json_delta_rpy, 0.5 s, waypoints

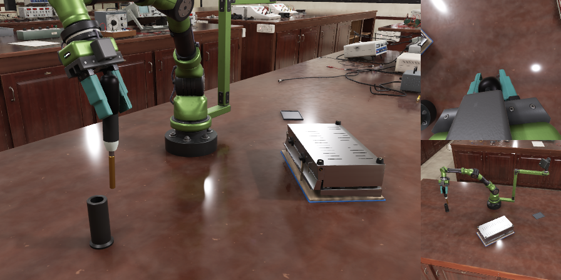R 230 -474 282, 46 4 -89, 10 -100 1, 39. Camera 789 -906 479, -58 74 -35, 79 62 0

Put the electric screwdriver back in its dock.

{"arm": {"position": {"x": -24.4, "y": -34.3, "z": -4.6}, "rotation": {"roll": 0.4, "pitch": -4.4, "yaw": -5.2}, "grip": 0.31}}
